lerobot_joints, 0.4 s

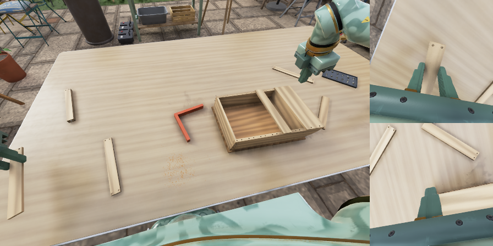R joints 112 73 -98 93 -147 119 71, 510 -532 128, -1 -35 -94, -100 4 0, 0. L joints 45 88 -34 118 -127 106 18, 412 437 80, 0 0 -100, 36 -93 0, 27. Torso joints 199. Base. Head -12 57. Camera 199 -15 458, 53 -11 -84, -21 -98 0
{"right_j1.pos": 112.5, "right_j2.pos": 72.9, "right_j3.pos": -97.9, "right_j4.pos": 93.3, "right_j5.pos": -147.2, "right_j6.pos": 119.3, "right_j7.pos": 70.9, "right_grip.pos": 0, "left_j1.pos": 44.9, "left_j2.pos": 88.3, "left_j3.pos": -34.0, "left_j4.pos": 118.5, "left_j5.pos": -126.9, "left_j6.pos": 105.6, "left_j7.pos": 17.6, "left_grip.pos": 25, "t1.pos": 198.8, "forward.pos": 0.0, "left.pos": 0.0, "turn_left.pos": 0.0, "pan.pos": -12.0, "tilt.pos": 56.9}

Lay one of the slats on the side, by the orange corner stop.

{"right_j1.pos": 112.5, "right_j2.pos": 72.9, "right_j3.pos": -97.9, "right_j4.pos": 93.2, "right_j5.pos": -147.2, "right_j6.pos": 119.3, "right_j7.pos": 70.9, "right_grip.pos": 0, "left_j1.pos": 45.5, "left_j2.pos": 88.2, "left_j3.pos": -33.6, "left_j4.pos": 118.3, "left_j5.pos": -127.0, "left_j6.pos": 106.9, "left_j7.pos": 16.9, "left_grip.pos": 0, "t1.pos": 198.7, "forward.pos": 0.0, "left.pos": 0.0, "turn_left.pos": 0.0, "pan.pos": -12.0, "tilt.pos": 56.9}
